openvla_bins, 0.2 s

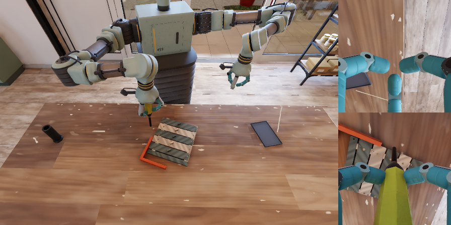R -91 -9 727, -3 62 78, 46 -69 56, 25, tips 0 -21 132, 17 10 133, -17 10 133. L 341 -140 845, 1 63 78, -45 -69 57, 15, tips 0 15 133, 14 -8 133, -14 -8 133. Base. Camera 748, -1 -63 -78

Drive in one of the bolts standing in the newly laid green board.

158 131 134 128 133 134 18 128 128 128 128 128 128 128 128 128 128 128 128 128 128 128 27 128 128 128 128 128 128 128 128 128 128 128 128
